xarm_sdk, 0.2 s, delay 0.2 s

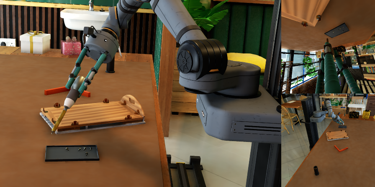R 522 -74 155, 36 64 -68, -88 0 -47, 37. Base. Camera 337 1227 528, -1 -96 -28, -100 -1 6
arm.set_servo_cartesian([521.7, -73.5, 155.0, -145.3, 34.6, -68.7])
arm.set_gripper_position(243)
base.move(0.0, 0.0, 0.0)

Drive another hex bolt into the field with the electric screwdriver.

arm.set_servo_cartesian([556.3, -109.5, 194.1, -157.0, 24.0, -74.7])
arm.set_gripper_position(131)
base.move(0.0, -0.1, 0.0)
